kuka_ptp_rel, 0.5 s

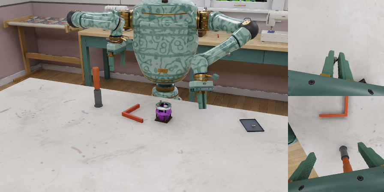R joints 109 48 -95 116 -119 110 -41, 440 -200 242, 0 -1 -100, 96 -28 0, 96. L joints 102 42 -121 109 74 -73 -39, 535 232 86, 42 11 -90, 59 -79 18, 11. Torso joints 293. Base. Camera 1846 183 705, -90 -16 -40, -17 99 -1

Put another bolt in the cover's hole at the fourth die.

L: PTP_REL {A1 0.84, A2 -21.33, A3 -0.25, A4 -1.49, A5 -2.40, A6 -16.27, A7 12.90}
L: GRIP(0.5)
